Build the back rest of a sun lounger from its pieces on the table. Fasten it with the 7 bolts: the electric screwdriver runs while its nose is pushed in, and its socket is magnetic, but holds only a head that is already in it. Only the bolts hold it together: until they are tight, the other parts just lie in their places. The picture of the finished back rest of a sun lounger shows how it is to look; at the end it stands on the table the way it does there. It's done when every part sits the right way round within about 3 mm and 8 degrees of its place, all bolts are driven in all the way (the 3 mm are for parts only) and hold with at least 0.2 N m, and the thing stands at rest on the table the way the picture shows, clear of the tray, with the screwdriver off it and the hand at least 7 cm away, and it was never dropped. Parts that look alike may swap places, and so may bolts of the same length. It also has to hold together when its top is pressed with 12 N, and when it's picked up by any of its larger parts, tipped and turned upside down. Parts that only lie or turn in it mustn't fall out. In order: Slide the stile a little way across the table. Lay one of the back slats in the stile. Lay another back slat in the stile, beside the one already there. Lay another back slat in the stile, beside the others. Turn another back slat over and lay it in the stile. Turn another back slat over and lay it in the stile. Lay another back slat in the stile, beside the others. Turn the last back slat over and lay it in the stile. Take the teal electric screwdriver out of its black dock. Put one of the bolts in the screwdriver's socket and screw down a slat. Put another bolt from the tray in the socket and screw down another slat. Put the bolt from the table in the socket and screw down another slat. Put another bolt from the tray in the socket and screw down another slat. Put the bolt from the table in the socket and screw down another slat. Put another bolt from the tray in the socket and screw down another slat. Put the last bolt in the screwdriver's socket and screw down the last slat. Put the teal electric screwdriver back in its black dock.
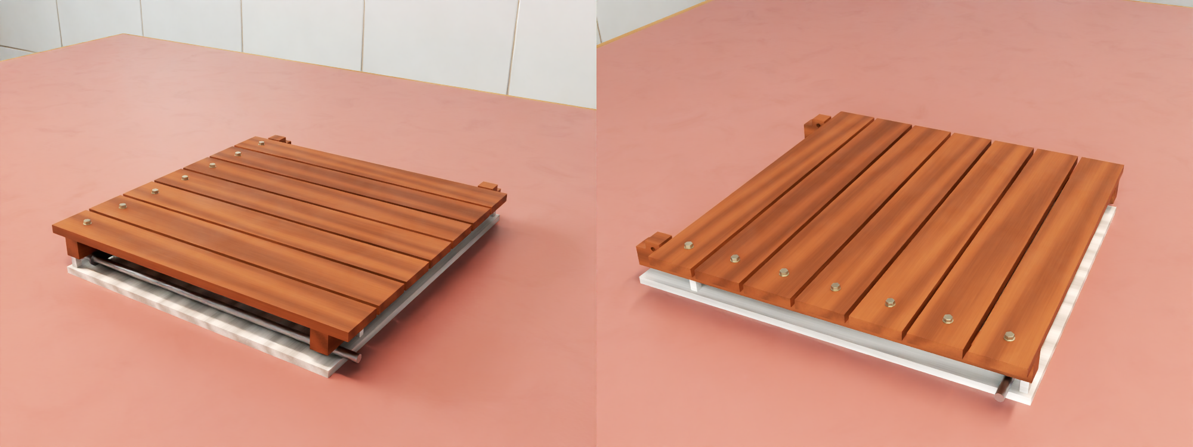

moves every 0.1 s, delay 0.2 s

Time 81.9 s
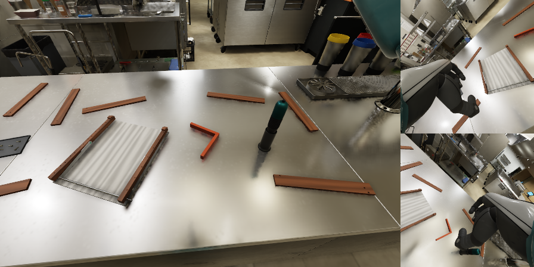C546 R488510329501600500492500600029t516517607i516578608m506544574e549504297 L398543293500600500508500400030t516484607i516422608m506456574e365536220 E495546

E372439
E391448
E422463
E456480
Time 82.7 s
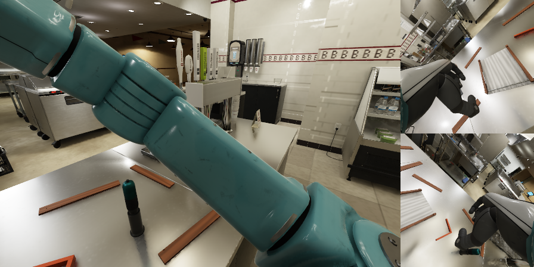C522 R417519282500600501419500558029t516517607i516578608m506544574e481513307 L386552190500600500581500442030t516484607i516422608m506456574e420545118 E446522

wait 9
E502501
E517508
E545521
E579537
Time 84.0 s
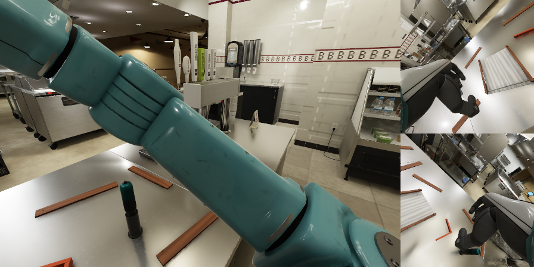C522 R416519281500600501418500558029t516517607i516578608m506544574e480513307 L387552189500600500582500443030t516484607i516422608m506456574e421545117 E445522

E608551
E627560
E633563
E624558
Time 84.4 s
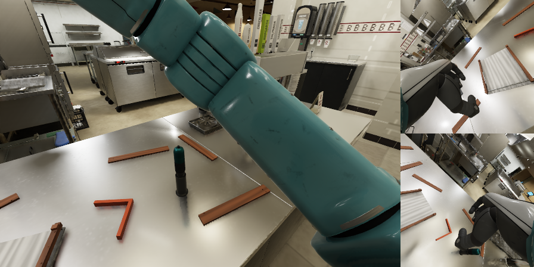C530 R435516303500600500438500578029t516517607i516578608m506544574e504510310 L381549223500600500562500422030t516484607i516422608m506456574e393542144 E462530

E601548
E567532
hold
hold
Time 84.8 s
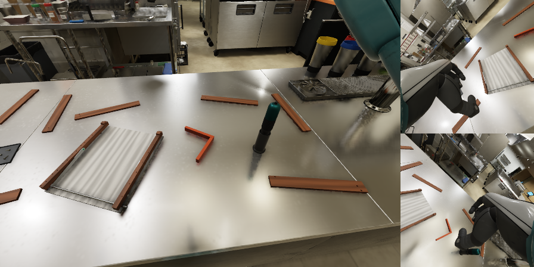C546 R488510329501600500492500600029t516517607i516578608m506544574e549504296 L399543293500600500508500400030t516484607i516422608m506456574e365536221 E495546

hold
hold
hold
hold
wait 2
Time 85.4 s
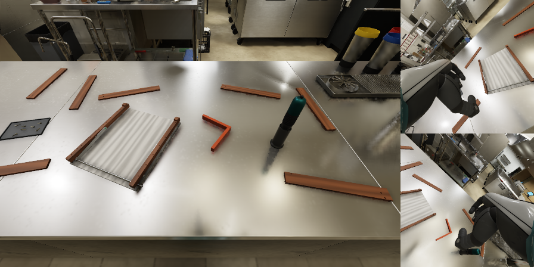C548 R496509330501600500500500600029t516517607i516578608m506544574e554503293 L404542301500600500500500400030t516484607i516422608m506456574e365535232 E500548

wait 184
R498505499500498500500 L500503504502500500500
R496511499500496500500e505504502 L500506509504500500500
R492519498500493500500e510504503 L500512518508500500500
R489525497500491500500e513503503 L500517526512500500500
R485533494500488500500e516503503 L501520534516500500500
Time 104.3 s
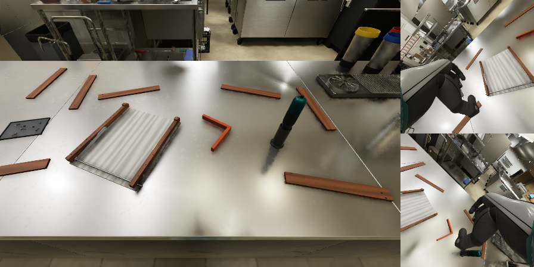C548 R495512329501600500496500600029t516517607i516578608m506544574e555503293 L404543304500600504500504400030t516484607i516422608m506456574e365537232 E500548

R483541493500485500500e516505503 L502524540518500500500
R481545493499484501500 L502527543519500500500
R480546493499483501500e506522509 L502528544519500500500
R479545491500483500500 L501527544520500500500e513543504
